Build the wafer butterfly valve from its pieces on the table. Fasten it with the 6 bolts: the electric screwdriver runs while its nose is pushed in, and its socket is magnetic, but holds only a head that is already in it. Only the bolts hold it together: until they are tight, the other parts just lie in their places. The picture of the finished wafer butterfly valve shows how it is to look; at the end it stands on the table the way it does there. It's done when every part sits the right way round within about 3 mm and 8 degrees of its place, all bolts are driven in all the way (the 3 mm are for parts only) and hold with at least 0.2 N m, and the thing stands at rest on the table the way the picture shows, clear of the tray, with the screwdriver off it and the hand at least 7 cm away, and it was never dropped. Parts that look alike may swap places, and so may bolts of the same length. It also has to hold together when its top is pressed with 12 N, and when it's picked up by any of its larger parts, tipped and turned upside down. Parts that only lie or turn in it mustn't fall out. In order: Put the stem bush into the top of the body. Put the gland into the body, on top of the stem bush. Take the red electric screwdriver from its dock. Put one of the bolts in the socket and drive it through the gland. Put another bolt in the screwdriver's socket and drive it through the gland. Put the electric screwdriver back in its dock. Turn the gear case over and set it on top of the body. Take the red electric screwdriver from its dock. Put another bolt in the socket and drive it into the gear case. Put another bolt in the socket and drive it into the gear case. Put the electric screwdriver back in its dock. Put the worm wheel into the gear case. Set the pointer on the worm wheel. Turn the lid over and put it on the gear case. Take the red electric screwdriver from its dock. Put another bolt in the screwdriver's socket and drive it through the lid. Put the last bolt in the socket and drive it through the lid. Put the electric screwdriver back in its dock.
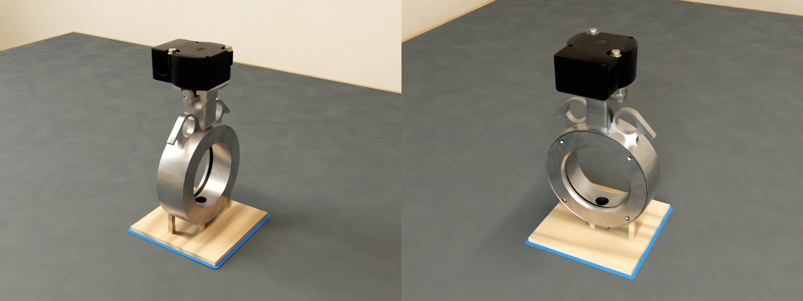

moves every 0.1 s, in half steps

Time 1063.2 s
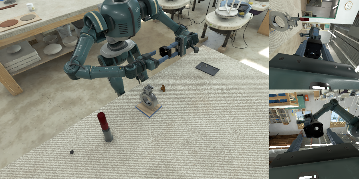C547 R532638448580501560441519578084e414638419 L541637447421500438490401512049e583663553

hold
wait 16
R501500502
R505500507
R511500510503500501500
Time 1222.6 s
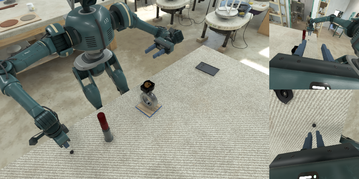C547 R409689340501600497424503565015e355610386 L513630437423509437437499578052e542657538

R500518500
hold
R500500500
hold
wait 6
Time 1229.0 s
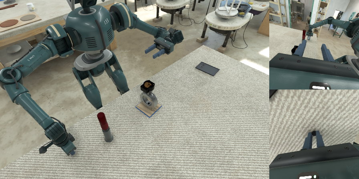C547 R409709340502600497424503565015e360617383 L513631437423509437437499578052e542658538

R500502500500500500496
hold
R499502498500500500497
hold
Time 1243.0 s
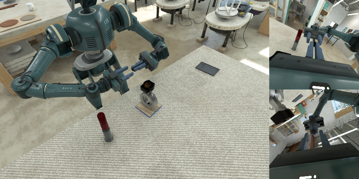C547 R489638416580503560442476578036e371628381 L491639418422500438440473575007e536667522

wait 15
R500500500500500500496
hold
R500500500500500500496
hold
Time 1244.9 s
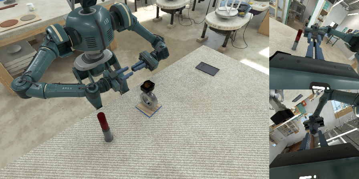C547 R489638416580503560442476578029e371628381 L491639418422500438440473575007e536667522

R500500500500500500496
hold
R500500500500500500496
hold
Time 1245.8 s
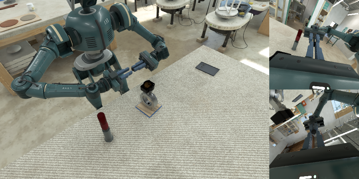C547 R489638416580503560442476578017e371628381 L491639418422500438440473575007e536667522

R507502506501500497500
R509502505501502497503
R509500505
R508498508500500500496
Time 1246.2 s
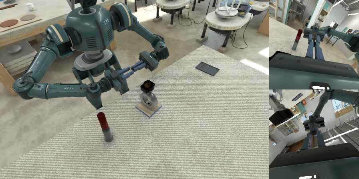C547 R491639417580501560442476578020e372630381 L491639418422500438440473575007e536667522

R507500506
hold
R502500499
R500500500500500500496
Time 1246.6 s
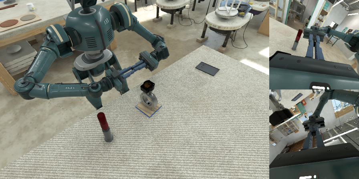C547 R492638418580501560442476578015e373630381 L491639418422500438440473575007e536667522

hold
R500500500500500500497
hold
R500500500500500500497
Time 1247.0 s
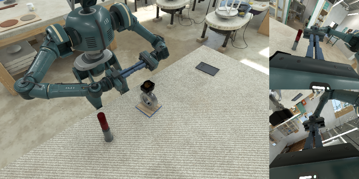C547 R492639418580501560442476578009e373630381 L491639418422500438440473575007e536667522

hold
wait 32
L500500500500500500506
hold
hold
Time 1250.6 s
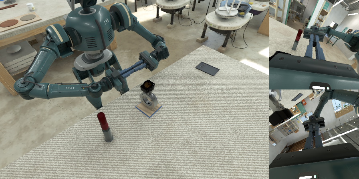C547 R492639418580502560442476578008e373630381 L491639418422500438440473575013e536667522

hold
hold
R497500499 L506500504
R494500496 L513502510
R495502493495500504500 L530504517501500497505
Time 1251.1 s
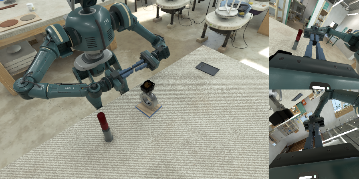C547 R491639417580502560442476578008e373630381 L493639419422501438440473575014e536667523

R499506492488500508500e500466496 L545508522502500495500
R512510492475502518500 L562512521500500489500
R525514493463502525500 L574516518500500485505
R533518496457500530500 L582516516499500483500
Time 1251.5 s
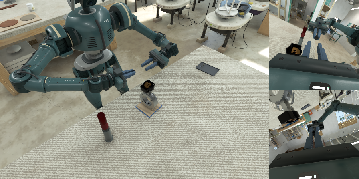C547 R495641416578527556446485583008e376617379 L508642424422508438438479575023e539663528

R535520495454500534500 L584520513500502480504
R534518492453500532500 L584520513500502480500
R534518492453498532500 L583518514500502480506
R533516490452496534500e591376552 L571520512500502480500
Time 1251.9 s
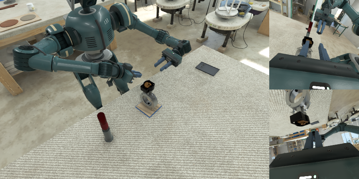C547 R502646415566563541446502584008e392592383 L526646427423519439436489576033e542658528

R530512489452494534500 L555522506500502480505
R530512489452494534500 L522524490501502482500
R530516489452492534500 L489524474502502484500
R531516491454490536500e593464572 L477518473501502487500
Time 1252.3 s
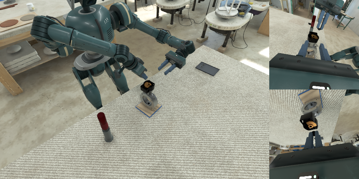C547 R509650412544589516438517577008e413572399 L529652424425529440437497578038e543655524

R529514491456488535500e586496556 L478510481500502491500
R524520494466490528500e566514534 L487506490500500496500
R515526494479494518500e545520517 L494502496499500498505
R505524498491498509500 L499500498
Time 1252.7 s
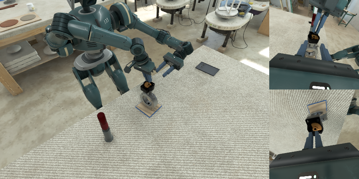C547 R513655410526597498430520569009e428573407 L527653422426532441437499578043e543656523

R500520500496500502500 L500500500500500500497
R497512499 L500500500
R498504501
hold
hold
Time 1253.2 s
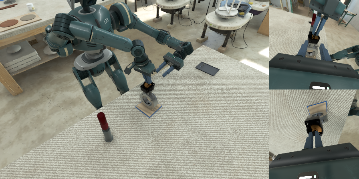C547 R513657411526597497430521569008e429574408 L527653422426532441437499578040e543656523

hold
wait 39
R500500500498496501500
R501500502496494502500
R501504502
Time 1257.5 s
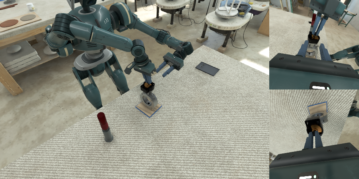C547 R513657411525597496429521567009e430574408 L527653422426532441437499578040e543656523

R500508500
R498510501
R498508501
R500506500
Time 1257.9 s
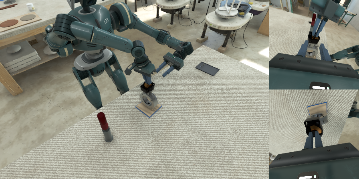C547 R513659411525597496429521567009e430574408 L527653422426532441437499578040e543656523

R500504500
R500502500
R497502499
hold
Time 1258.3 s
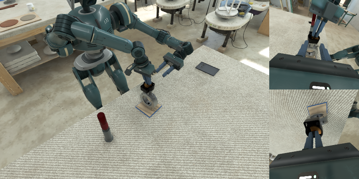C547 R512659411525597496428521567009e430575408 L527653422426532441437499578040e543656523

R497500499500500504500
R499502498500500509500
R500502500499500512500
R501502502499500513500
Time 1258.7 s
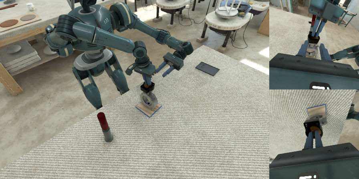C547 R512660410520598496427517566009e432576409 L527653422426532441437499578040e543656523

R503504501499500513500e520522500
R504504498500500515500
R502504499500500515500e523526503
R503504501500500515500
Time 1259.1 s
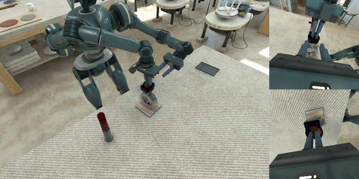C547 R513660411508600496426509566008e437581409 L527653422426532441437499578040e543656523

R502504499500500515500e523526507
hold
R500504500499500503500
hold
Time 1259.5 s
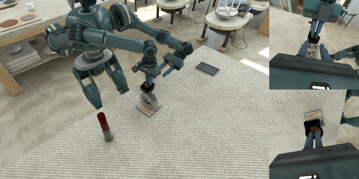C547 R513660411502600496425504566008e440584410 L527653422426532441437499578040e543656523

hold
hold
hold
hold
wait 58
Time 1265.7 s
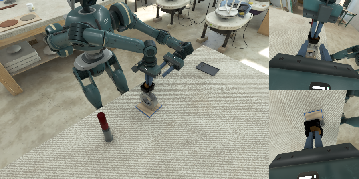C547 R513660411501600496425504566008e440584410 L527653422426532441437499578040e543656523

R500504500500500500511
L504498505
R500502500 L509494509
R500496500 L509488516499500503500
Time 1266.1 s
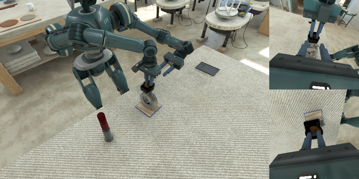C547 R513660411501600496425504566019e440584410 L528652423426532441437499578040e543655523

R499486498 L503478521497500503500
R497472497 L487466525494500507500
R491464491 L473456527491500510500
R478468475500498500505 L463450530490500513500
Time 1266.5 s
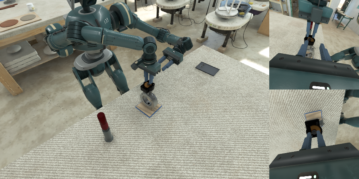C547 R512655410502600496425504567019e438582410 L525645428425525439437499578040e543655529

R462476458500496500507 L457448532490500513500
R451484443500494500500 L457450530490500513500
R445490435500494500504 L457454526490500513500
R440494433500494500500 L469466518491502510500
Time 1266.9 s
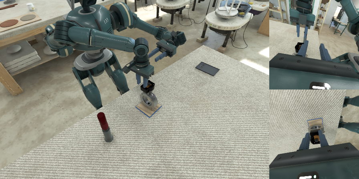C547 R502651398502600496423504564030e428578403 L516634435423513437437498577040e542657536

R437496432501492502503 L480478513494502507500
R439500431501492502500 L490488507
R439502431500494500500
R438502429500494500500e439520461
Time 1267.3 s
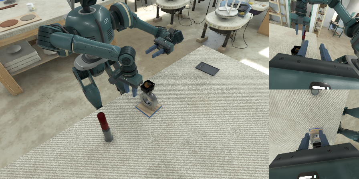C547 R488651383502600496420504559033e415579395 L513631437422509438437498578040e542657538

R435500428500494500505
R437502427501494502500
R438500429501494502500
R441500430500494500500
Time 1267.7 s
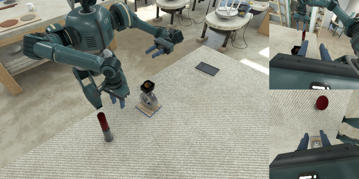C547 R474651367502600497417503555038e402583388 L513631437422509438437498578040e542657538

R441500432500494500504e454524481
R440498433498494501500
R440498433498494501500
R442498434500494500500
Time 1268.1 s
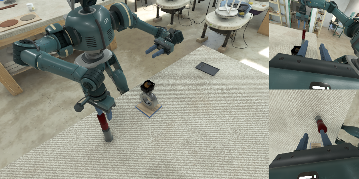C547 R460651352503600497414504551042e392587385 L513631437422509438437498578040e542657538

R441502432501494502507
R442506434501494502500
R444512437500494500505
R451532445498494501500
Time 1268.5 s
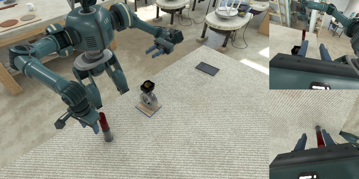C547 R447652337502600498412503547054e388592383 L513631437422509438437498578040e542657538

R462554453498494501500
R470570463500494500500
R474578466500494500505
R475582467500494500500
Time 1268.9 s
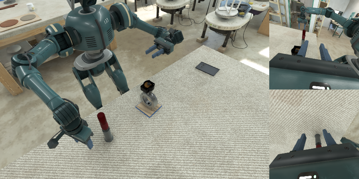C547 R440666328502600498410503543059e387600380 L513631437422509438437498578040e542657538

R476584471498494501500
R475580474498494501500e508538494
R476572476500494500503
R483556481499496498500
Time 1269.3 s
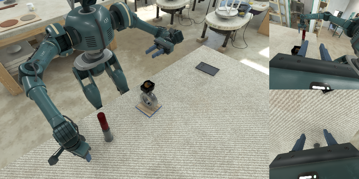C547 R434684322502600498408503538062e389610379 L513631437422509438437498578040e542657538

R488540488499496498500
R493518494
hold
hold
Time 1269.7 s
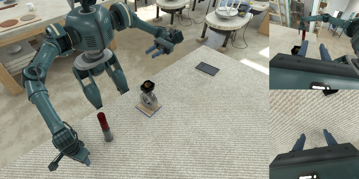C547 R432689321503600498407504537062e390613379 L513631437422509438437498578040e542657538

R500500500
hold
hold
B500497500
B500491500
